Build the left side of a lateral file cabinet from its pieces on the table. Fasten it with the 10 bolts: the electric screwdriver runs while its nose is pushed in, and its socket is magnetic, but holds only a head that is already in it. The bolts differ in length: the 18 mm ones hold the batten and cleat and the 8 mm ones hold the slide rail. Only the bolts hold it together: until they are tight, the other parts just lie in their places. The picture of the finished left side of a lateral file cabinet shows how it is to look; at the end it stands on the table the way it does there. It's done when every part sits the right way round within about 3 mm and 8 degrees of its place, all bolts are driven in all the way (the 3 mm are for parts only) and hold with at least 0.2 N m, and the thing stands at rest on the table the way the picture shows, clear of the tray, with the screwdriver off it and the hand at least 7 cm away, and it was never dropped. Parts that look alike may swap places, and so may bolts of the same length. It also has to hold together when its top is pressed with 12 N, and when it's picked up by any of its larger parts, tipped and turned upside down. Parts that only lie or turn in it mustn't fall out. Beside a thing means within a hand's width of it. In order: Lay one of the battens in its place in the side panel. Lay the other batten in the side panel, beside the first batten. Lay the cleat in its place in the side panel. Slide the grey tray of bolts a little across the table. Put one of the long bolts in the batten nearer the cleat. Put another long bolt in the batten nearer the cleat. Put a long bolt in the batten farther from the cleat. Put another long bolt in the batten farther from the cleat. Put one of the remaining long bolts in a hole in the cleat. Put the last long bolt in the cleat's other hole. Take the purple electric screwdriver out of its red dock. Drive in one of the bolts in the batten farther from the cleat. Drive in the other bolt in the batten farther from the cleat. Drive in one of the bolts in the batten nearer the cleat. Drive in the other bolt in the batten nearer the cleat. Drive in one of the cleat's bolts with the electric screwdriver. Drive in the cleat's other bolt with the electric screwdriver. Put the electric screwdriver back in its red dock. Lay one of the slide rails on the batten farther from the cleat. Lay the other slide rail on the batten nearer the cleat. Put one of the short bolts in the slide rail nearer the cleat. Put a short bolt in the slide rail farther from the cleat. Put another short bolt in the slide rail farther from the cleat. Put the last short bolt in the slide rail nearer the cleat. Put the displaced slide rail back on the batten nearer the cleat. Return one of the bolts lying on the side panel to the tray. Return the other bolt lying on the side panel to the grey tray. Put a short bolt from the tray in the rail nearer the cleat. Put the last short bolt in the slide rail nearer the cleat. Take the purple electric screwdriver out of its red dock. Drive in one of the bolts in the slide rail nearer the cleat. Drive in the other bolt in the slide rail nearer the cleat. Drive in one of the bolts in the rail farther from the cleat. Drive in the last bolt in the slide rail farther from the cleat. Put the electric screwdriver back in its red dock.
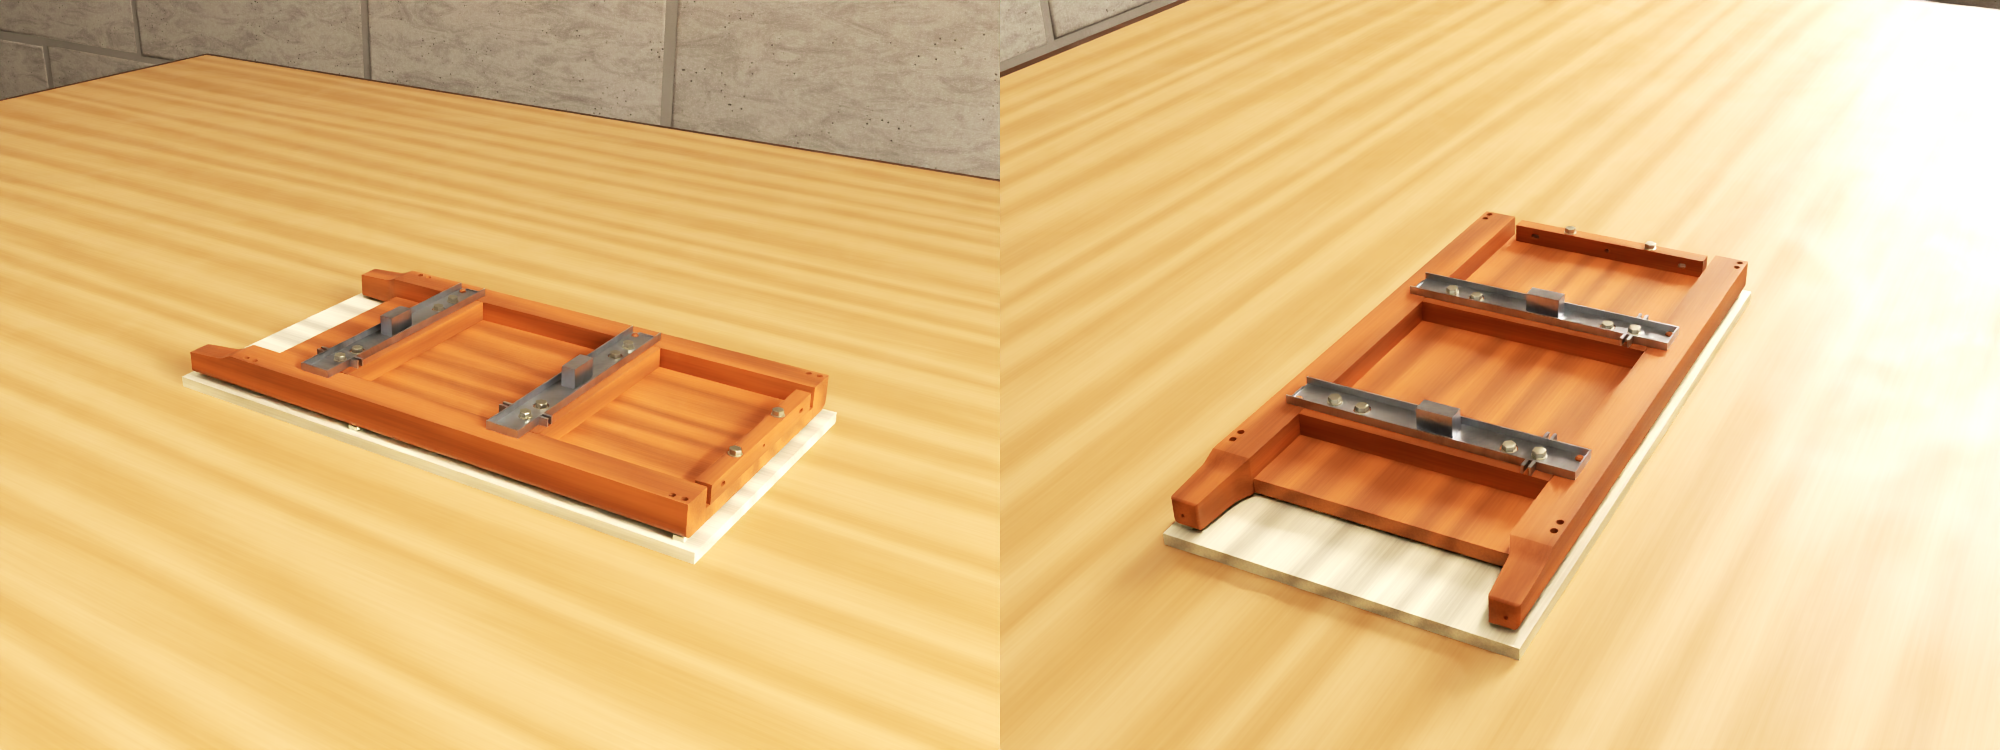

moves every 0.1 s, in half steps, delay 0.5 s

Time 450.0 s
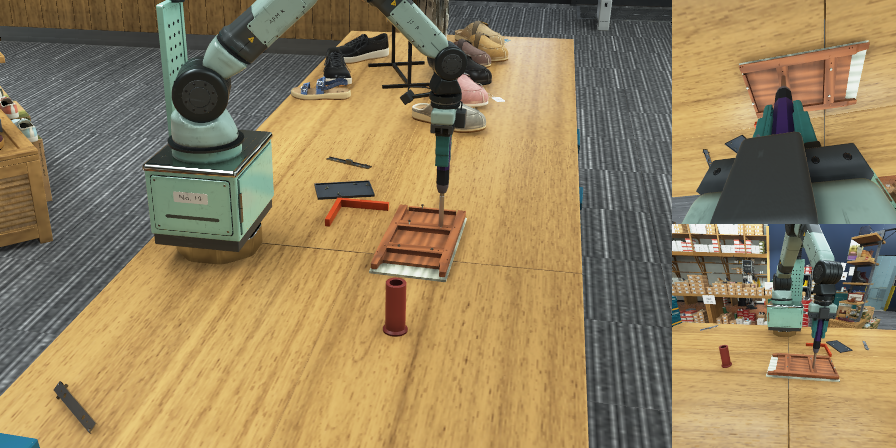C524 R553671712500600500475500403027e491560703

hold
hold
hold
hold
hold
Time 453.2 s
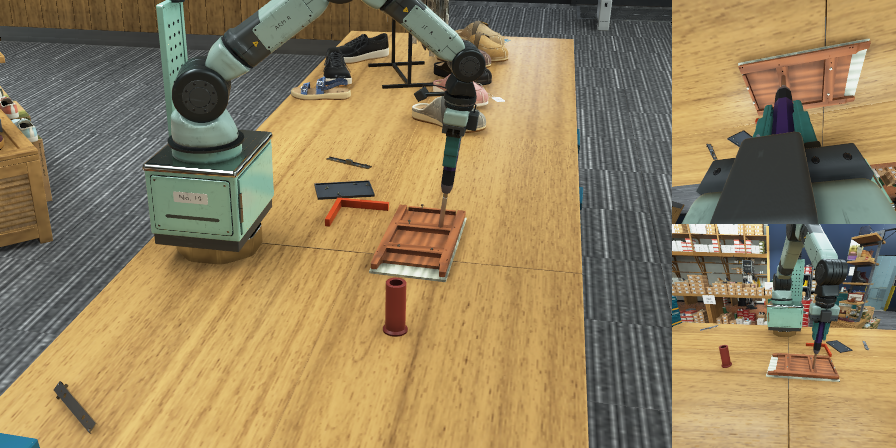C524 R559671711485599504475501403027e501572701

R506502498
R502496498
R498486500
R490476502498500494500
R468474511498500490500
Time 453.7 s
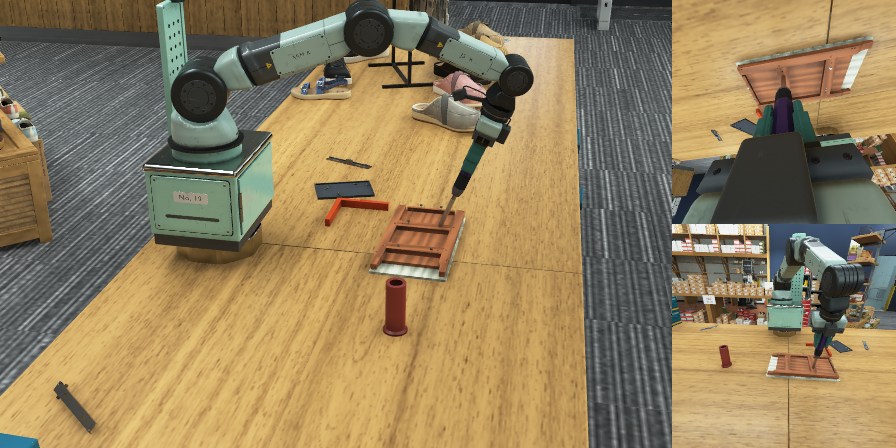C524 R567673708463592510475500403027e511594699

R445478518498500490500
R431484522498500490500
R431490520498500490500
R450496514498500494500
R472498509498500498500
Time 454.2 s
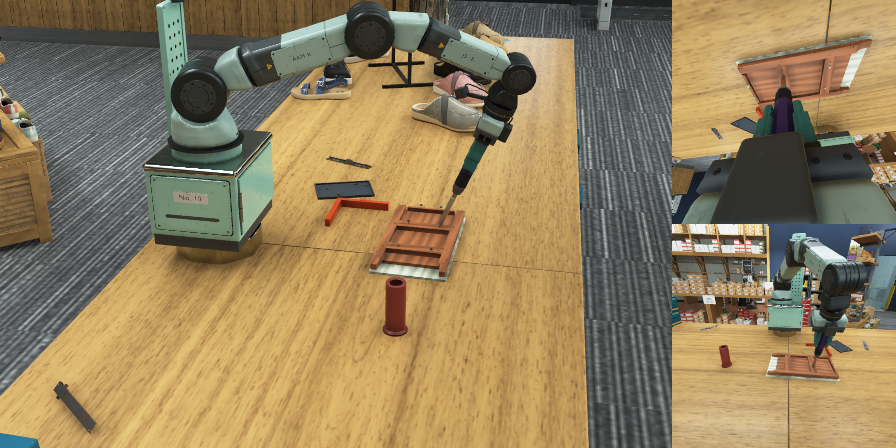C524 R566670709466593509475500403027e508585699

R488500504
hold
hold
hold
hold
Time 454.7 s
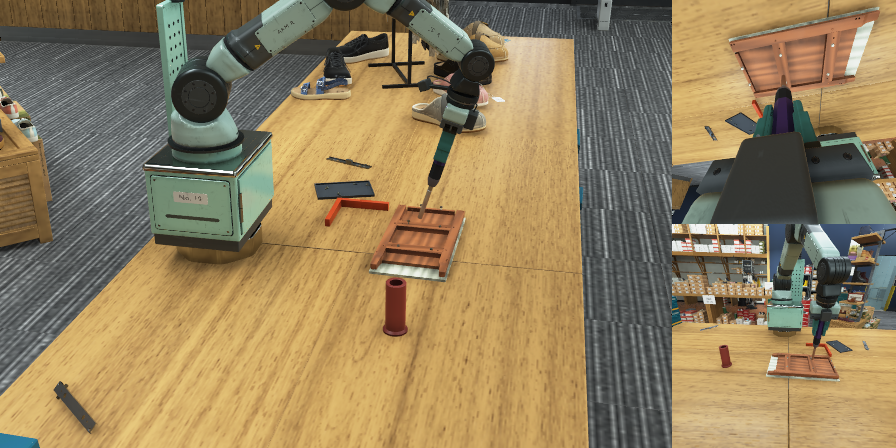C524 R550668713474596507475500403027e497567702

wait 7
R496500500
R492500500
R490500502
R490500502
R490500502
R490500500
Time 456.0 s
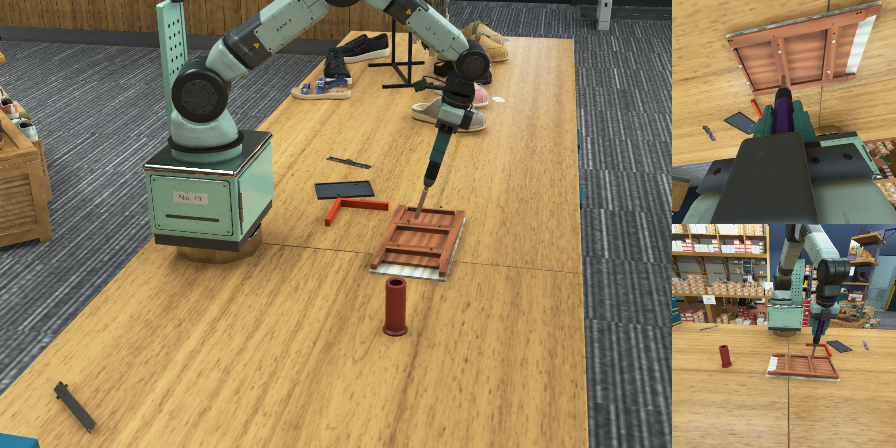C524 R549668714474596507475500403027e497567702

R494502500
R498504500
R500504500
R500504500
R500504500
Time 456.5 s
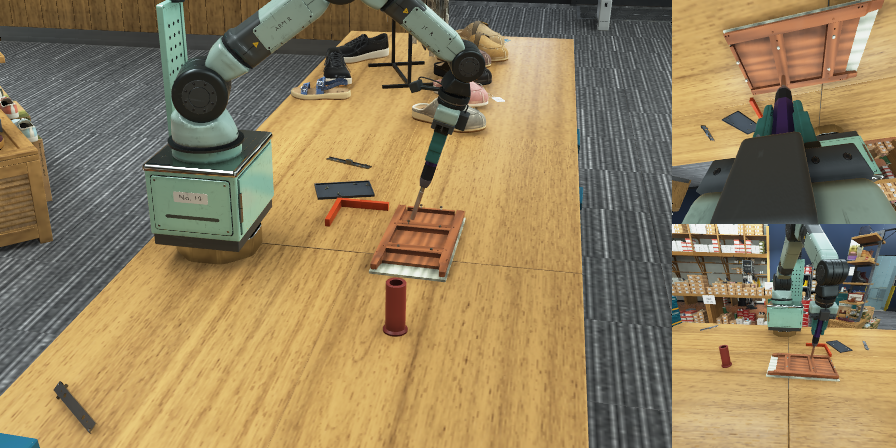C524 R547669714474596507475500403027e496565702

R500498500
hold
hold
hold
hold
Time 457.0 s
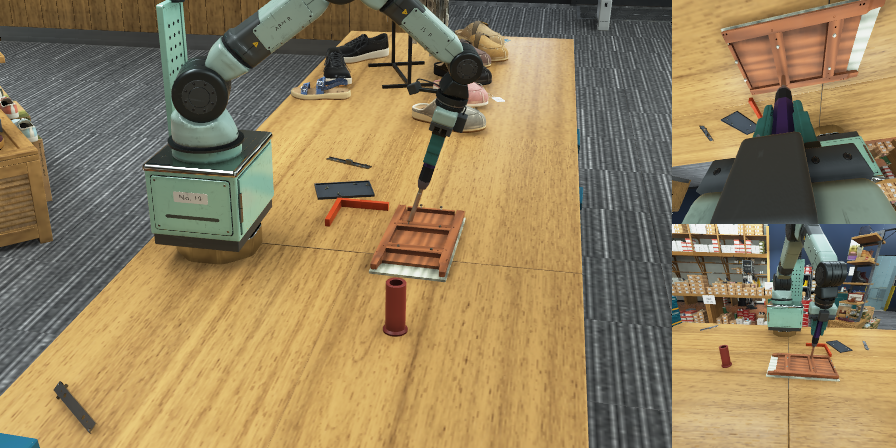C524 R546670714474596507475500403027e496566702

hold
hold
R498498500
R496498500
R494498502
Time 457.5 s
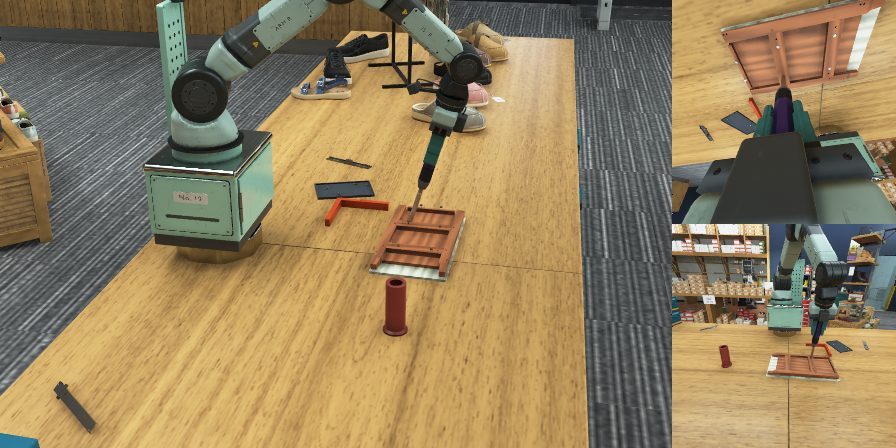C524 R546670714474596507475500403027e496565702

R494500502
R494500502
R494500502
R490498502500500498500
R484498503500500494500
R476498505498500488500
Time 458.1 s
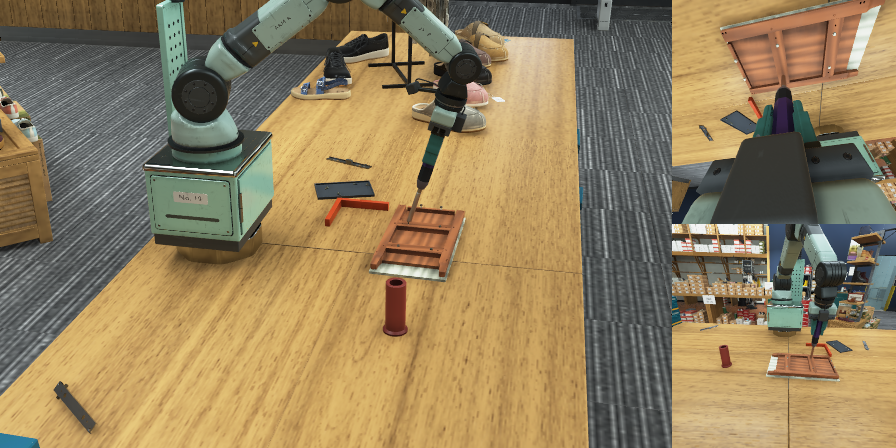C524 R545670714474596507475500403027e495565702

R468496507495500482500
R466496507493500478500
R466496509493500478500
R474498507495500484500
R484498505498500490500
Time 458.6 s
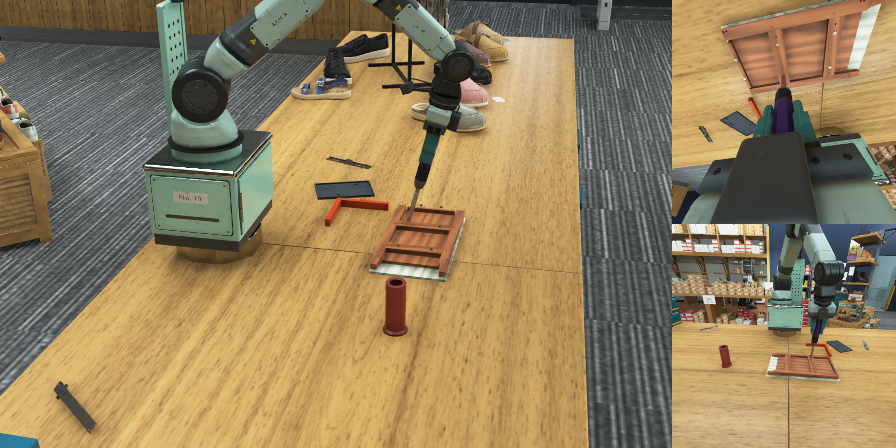C524 R543669715480598506475501403027e491559703

R494498502
R498498502498500500500
hold
hold
hold
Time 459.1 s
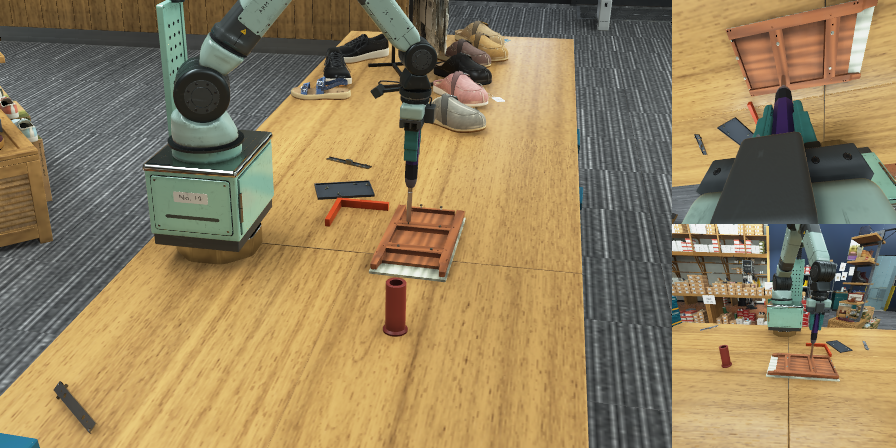C524 R535669717499600501475501403027e480550707

hold
hold
R500500500
R500506500
R498512500
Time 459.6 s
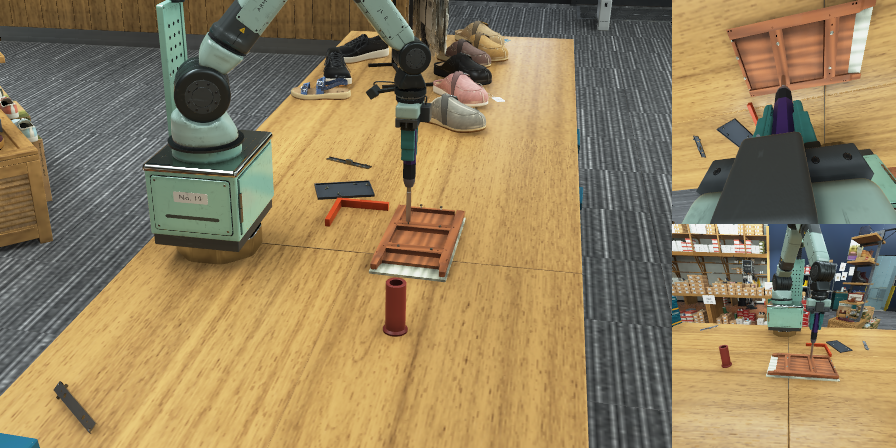C524 R534669717500600500475500403027e480550707

R498514500
hold
hold
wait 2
R498510498
hold
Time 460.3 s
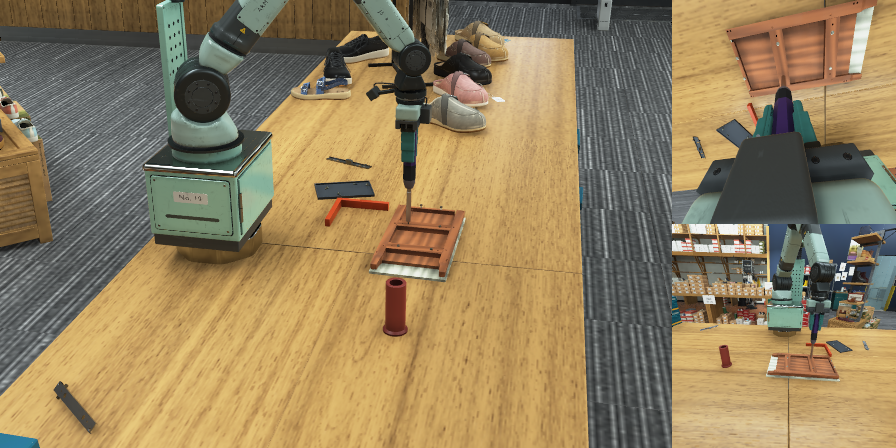C524 R534670717500600500475500403027e481550707

hold
R498508500
hold
hold
hold
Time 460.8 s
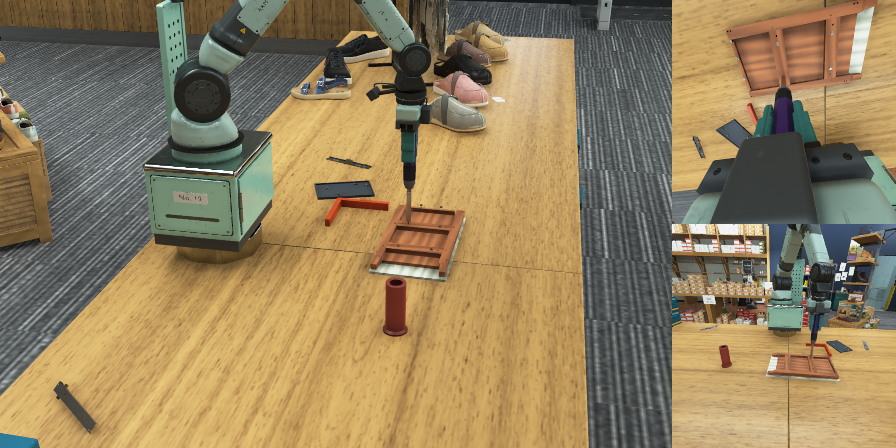C524 R535670717500600500475500403027e481551707

hold
R498510500
hold
hold
hold
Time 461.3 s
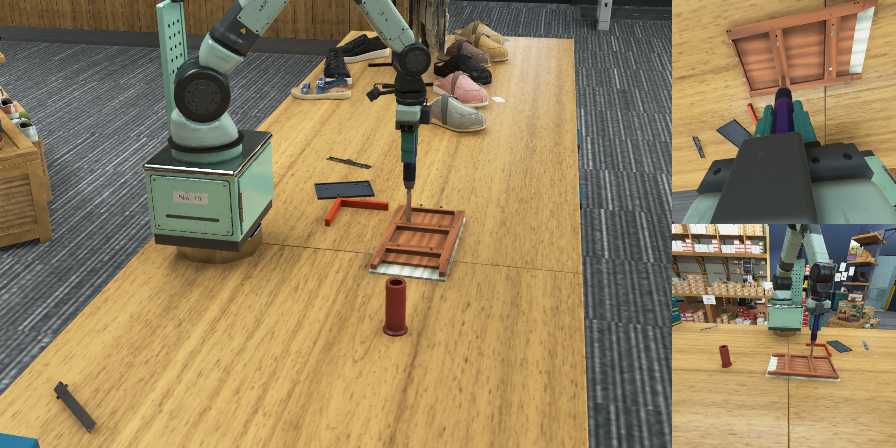C524 R534670717500600500475500403027e481551707

hold
hold
R498510498
hold
hold
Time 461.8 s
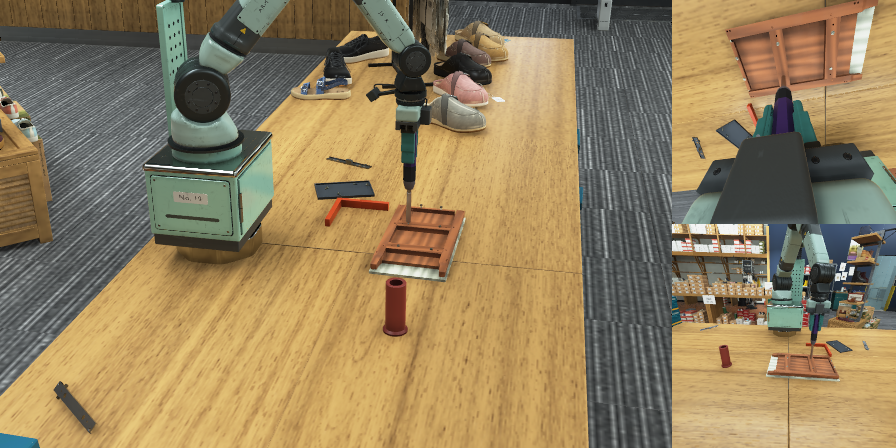C524 R534670717500600500475500403027e481551707

R498508500
hold
hold
hold
R498510500
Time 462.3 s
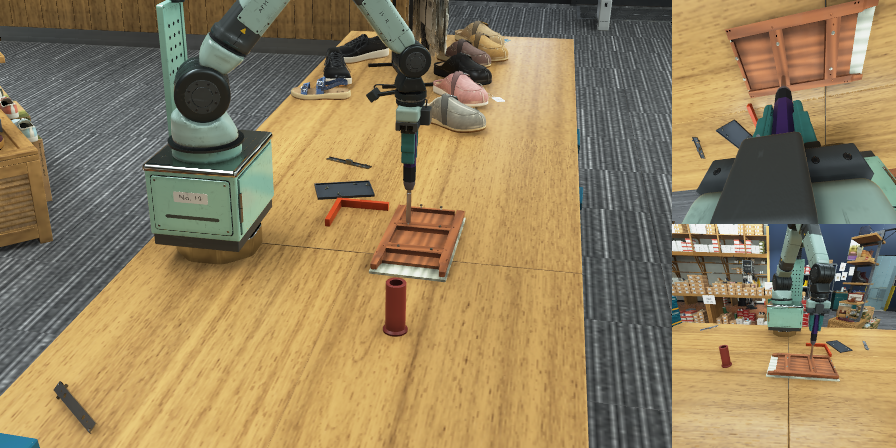C524 R534671717500600500475501403027e481551707

hold
hold
hold
hold
hold
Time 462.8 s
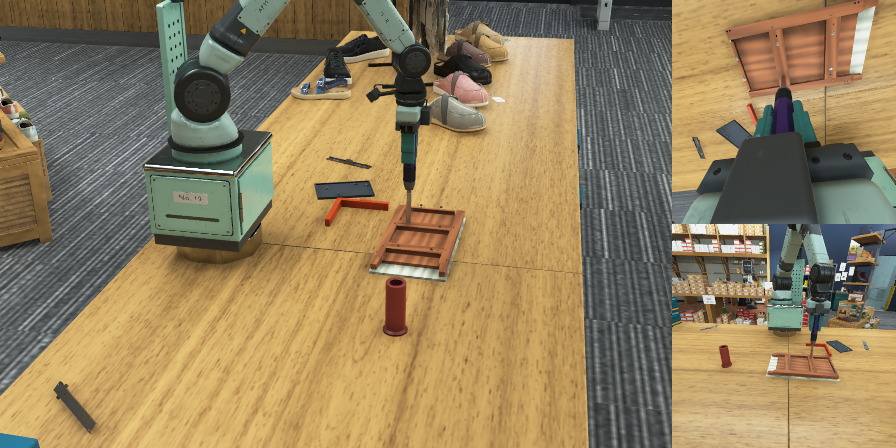C524 R534671717500600500475500403027e481551707

hold
R498510498
hold
hold
R498508500
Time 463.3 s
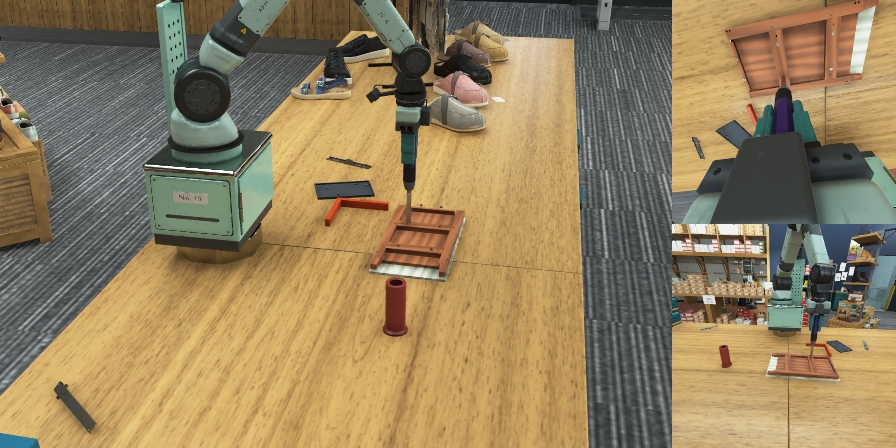C524 R534671717500600500475500403027e481551708

hold
hold
hold
R498510500
hold
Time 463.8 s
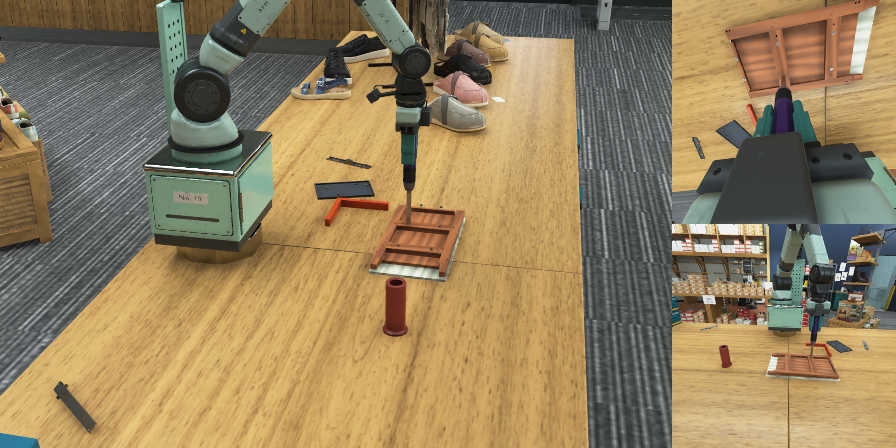C524 R534671717500600500475501403027e481551707

hold
hold
hold
hold
hold
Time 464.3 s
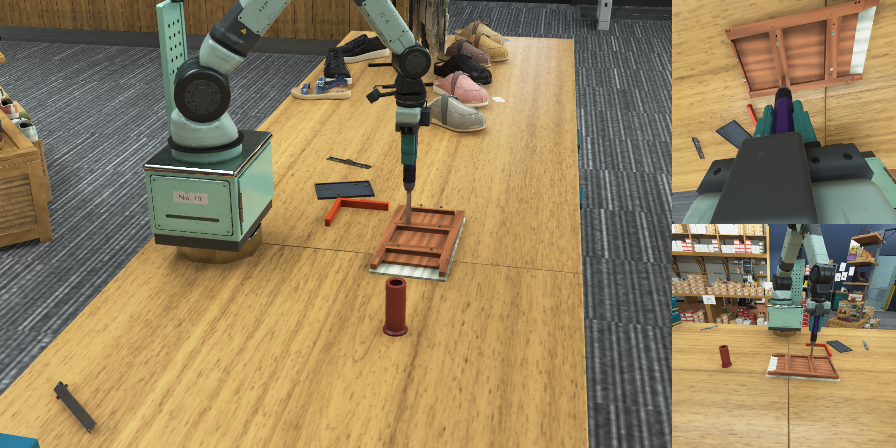C524 R535671717500600500475500403027e482551708

R498510498
hold
hold
R498508500
hold
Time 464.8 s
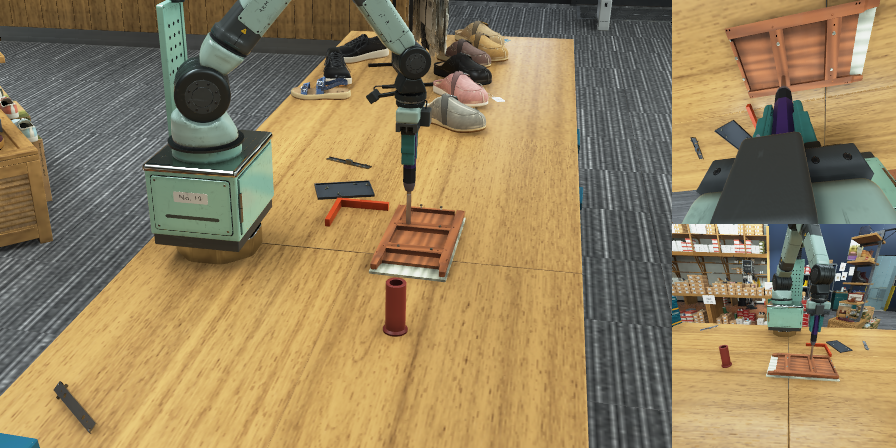C524 R535671717500600500475500403027e482551708

hold
hold
hold
hold
hold
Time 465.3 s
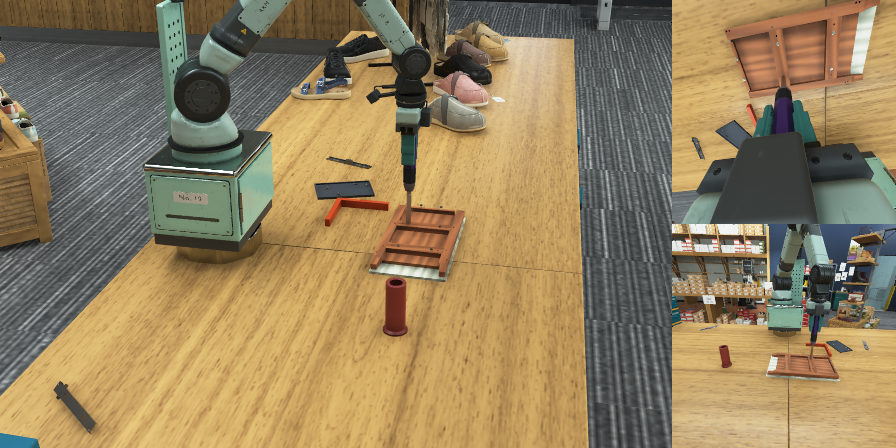C524 R535671717500600500475500403027e482551708

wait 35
R504502498502500504500
R510498496502500510500
R520500493505500516500
R530504491507500524500
R538508489507500528500
R540510489507500530500
